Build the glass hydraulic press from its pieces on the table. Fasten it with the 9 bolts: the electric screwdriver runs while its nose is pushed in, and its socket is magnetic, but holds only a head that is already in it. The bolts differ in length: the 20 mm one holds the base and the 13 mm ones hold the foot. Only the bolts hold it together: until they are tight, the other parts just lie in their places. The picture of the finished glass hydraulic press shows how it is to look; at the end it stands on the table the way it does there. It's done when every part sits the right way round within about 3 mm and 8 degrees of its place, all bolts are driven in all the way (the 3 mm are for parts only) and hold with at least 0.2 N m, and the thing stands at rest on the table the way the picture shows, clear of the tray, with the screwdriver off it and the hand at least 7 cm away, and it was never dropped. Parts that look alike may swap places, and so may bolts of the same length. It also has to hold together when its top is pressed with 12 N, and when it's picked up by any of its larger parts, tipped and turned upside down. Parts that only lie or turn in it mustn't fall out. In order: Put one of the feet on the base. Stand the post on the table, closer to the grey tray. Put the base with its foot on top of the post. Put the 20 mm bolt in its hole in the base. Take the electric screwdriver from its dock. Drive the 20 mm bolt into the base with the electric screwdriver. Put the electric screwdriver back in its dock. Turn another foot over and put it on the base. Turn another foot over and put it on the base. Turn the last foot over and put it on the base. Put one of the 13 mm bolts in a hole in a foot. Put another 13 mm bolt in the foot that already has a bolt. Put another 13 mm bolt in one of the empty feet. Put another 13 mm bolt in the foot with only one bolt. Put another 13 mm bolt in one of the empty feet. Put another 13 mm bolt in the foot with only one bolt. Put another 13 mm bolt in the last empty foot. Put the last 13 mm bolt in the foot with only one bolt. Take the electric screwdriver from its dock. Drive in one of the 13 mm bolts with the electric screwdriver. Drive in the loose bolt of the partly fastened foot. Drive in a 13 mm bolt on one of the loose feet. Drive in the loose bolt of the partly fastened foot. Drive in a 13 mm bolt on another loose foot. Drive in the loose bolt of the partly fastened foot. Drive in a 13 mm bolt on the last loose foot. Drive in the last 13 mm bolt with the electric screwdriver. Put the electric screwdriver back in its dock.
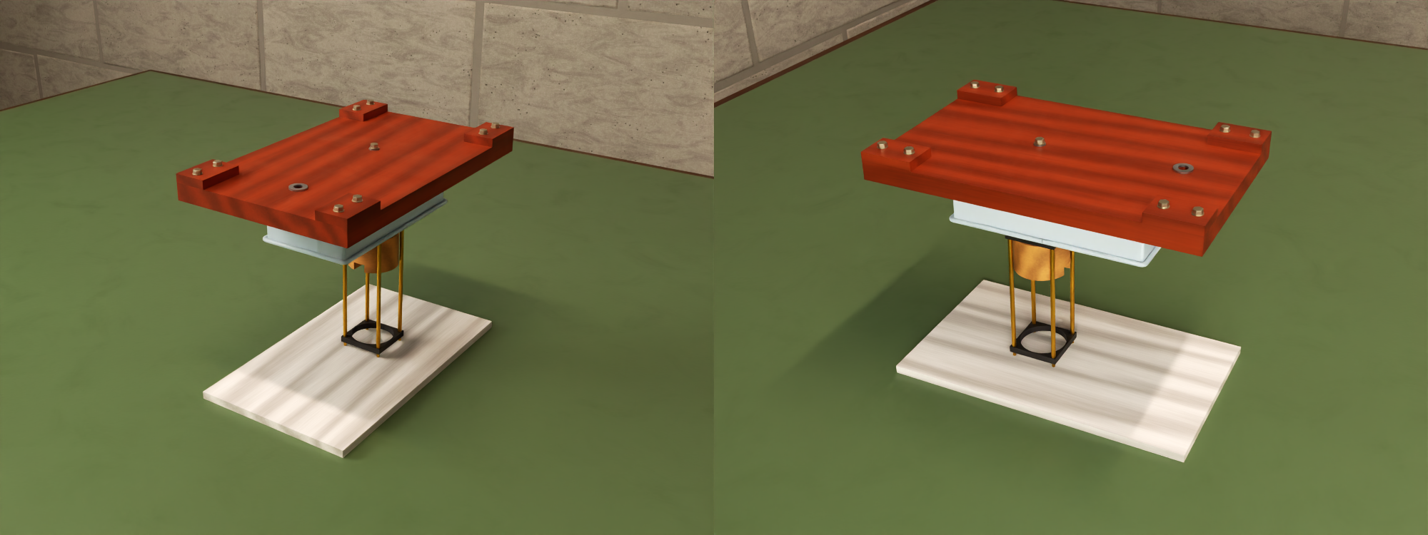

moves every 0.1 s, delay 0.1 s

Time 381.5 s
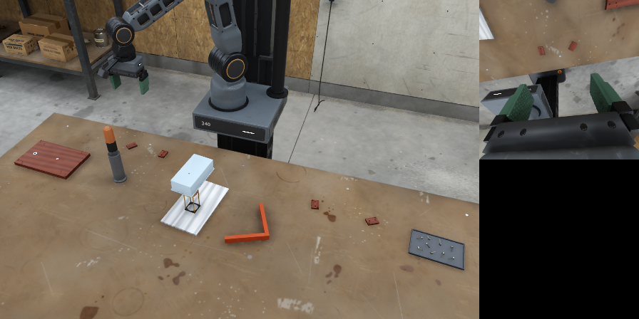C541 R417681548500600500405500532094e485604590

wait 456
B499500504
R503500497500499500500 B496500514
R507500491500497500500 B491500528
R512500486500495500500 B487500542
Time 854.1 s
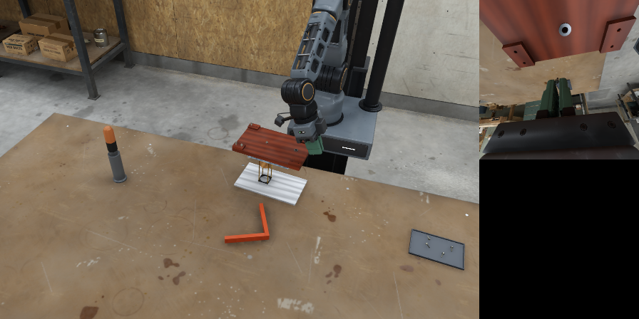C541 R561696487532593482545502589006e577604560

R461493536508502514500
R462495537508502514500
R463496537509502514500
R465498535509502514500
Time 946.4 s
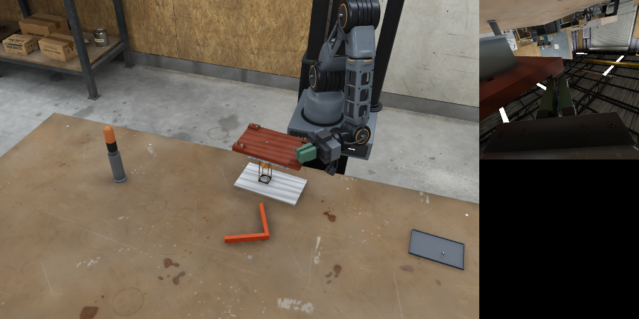C541 R549697480410510457543499410006e589613535

hold
hold
hold
hold
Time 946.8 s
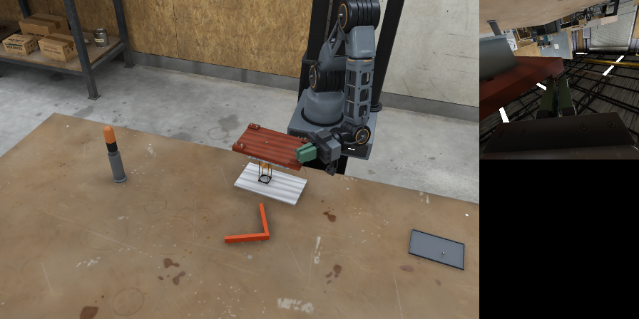C541 R549697480410510457543499410006e589613535

hold
hold
hold
hold
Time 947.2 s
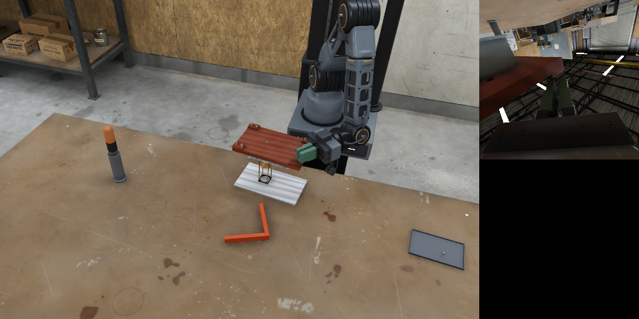C541 R549697480410510457543499410006e589613535

hold
hold
hold
hold
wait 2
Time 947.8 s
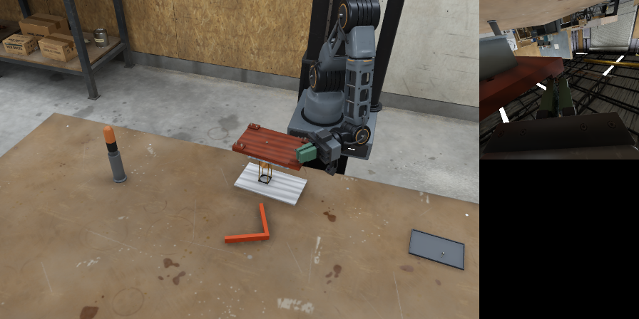C541 R549697480410510457543499410006e589613535

hold
hold
hold
hold
hold
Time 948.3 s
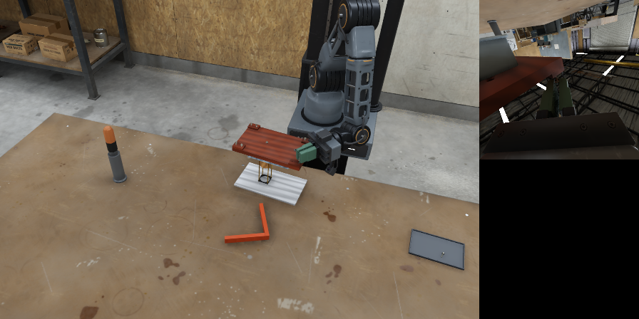C541 R549697480410510457543499410006e589613535

hold
hold
hold
hold
hold
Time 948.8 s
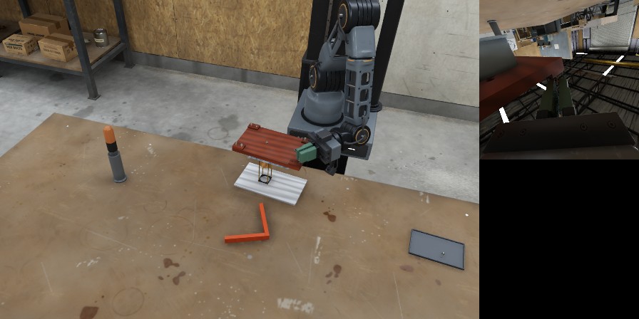C541 R549697480410510457543499410006e589613535

hold
hold
hold
hold
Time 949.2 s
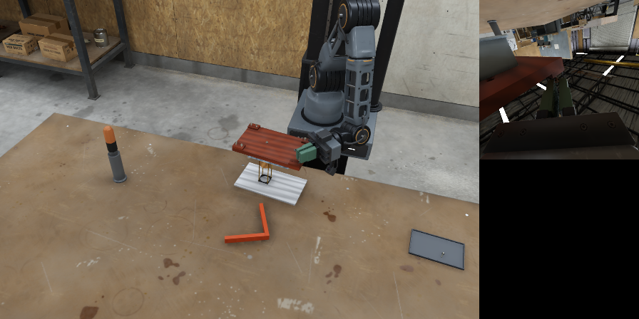C541 R549697480410510457543499410006e589613535

hold
hold
hold
hold
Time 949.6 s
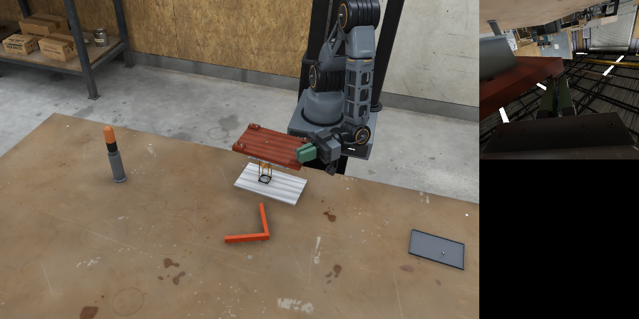C541 R549697480410510457543499410006e589613535

hold
hold
hold
hold
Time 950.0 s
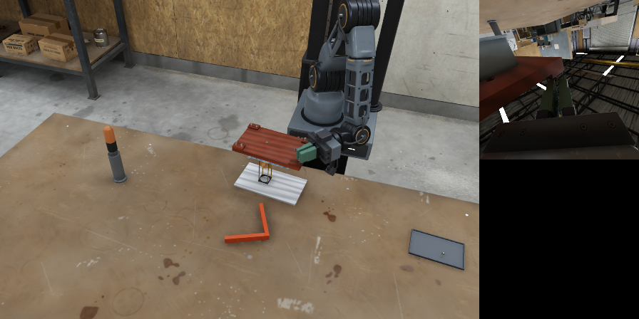C541 R549697480410510457543499410006e589613535

hold
hold
hold
hold
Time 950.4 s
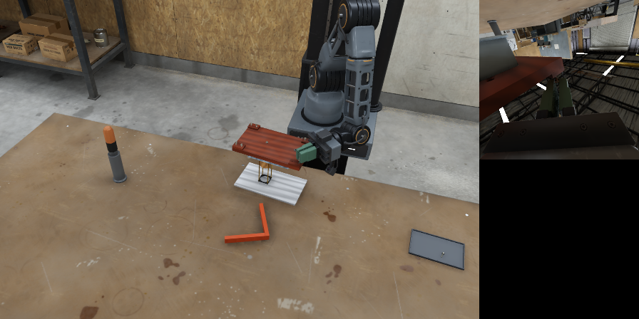C541 R549697480410510457543499410006e589613535

hold
hold
hold
hold
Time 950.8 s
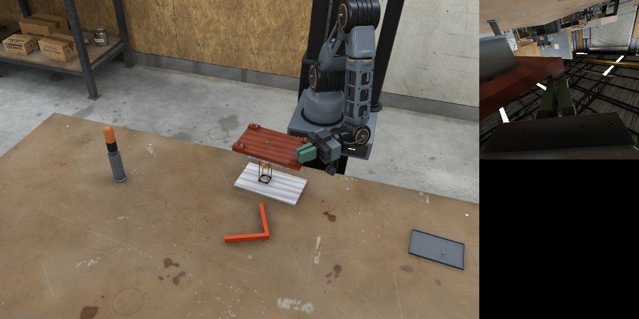C541 R549697480410510457543499410006e589613535

hold
hold
hold
hold
hold
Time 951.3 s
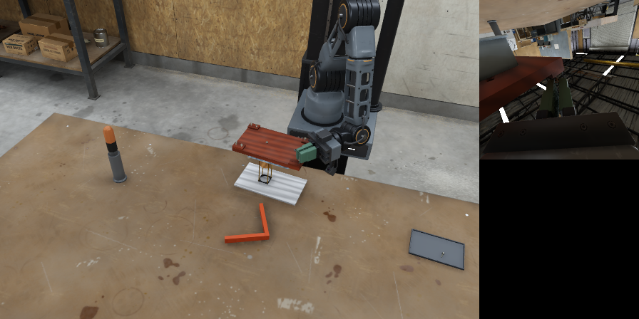C541 R549697480410510457543499410006e589613535

hold
R499498501
R499497501
hold
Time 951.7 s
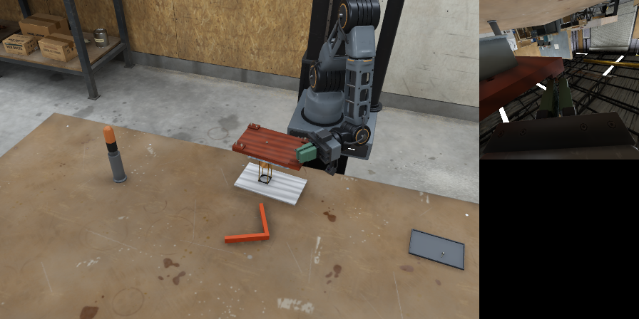C541 R549696481410511457543499410006e589613535

R500499500
hold
hold
hold
hold
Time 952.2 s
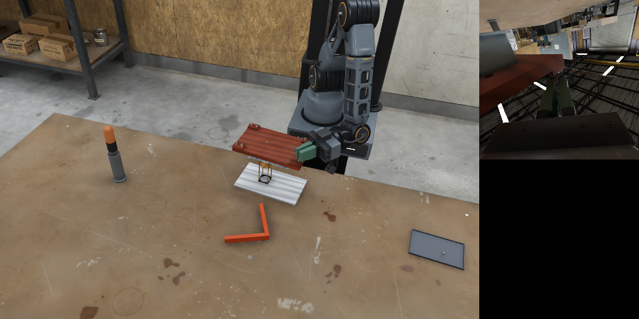C541 R549696481410511457543499410006e589613536

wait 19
R500501499500500499500
R500502499501500497500
R499503499
R499503500
hold
